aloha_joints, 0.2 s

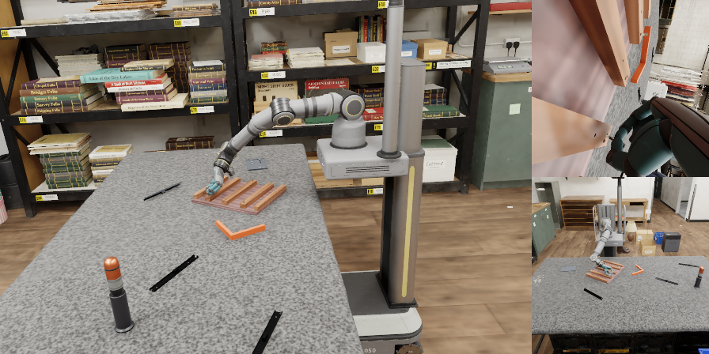R joints -12 85 -40 62 -64 -77 -11, 638 61 40, 72 25 -64, -33 94 0, 0, tips 15 33 91, 16 43 91, 5 37 58. Torso joints 594. Base. Camera 375 1721 743, 1 -93 -36, -100 1 -6
[-0.217, 1.480, -0.694, 1.080, -1.117, -1.337, -0.195, 0.00, 0.015, 0.033, 0.091, 0.016, 0.043, 0.091, 0.005, 0.037, 0.058, 0.594, 0.000, 0.000, 0.000]

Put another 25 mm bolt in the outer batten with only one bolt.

[-0.218, 1.477, -0.693, 1.093, -1.116, -1.341, -0.203, 0.00, 0.015, 0.035, 0.090, 0.016, 0.041, 0.090, 0.005, 0.037, 0.059, 0.594, 0.000, 0.000, 0.000]
